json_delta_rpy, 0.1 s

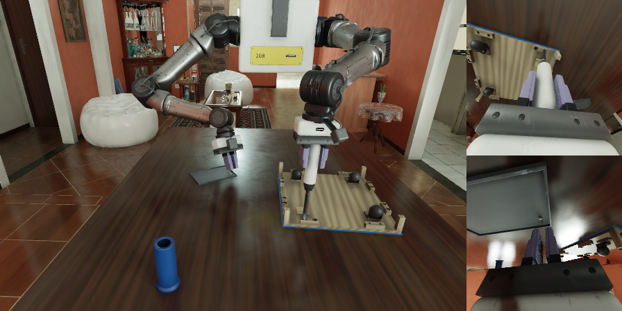R 380 -172 40, 38 22 -90, -50 86 1, 9. L 666 25 189, 3 -1 -100, 0 -100 1, 30. Base. Camera 1295 -159 466, -92 -1 -39, -1 100 1

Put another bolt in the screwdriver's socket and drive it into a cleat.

{"left": {"position": {"x": 0.3, "y": -0.2, "z": -0.4}, "grip": 0.01}}
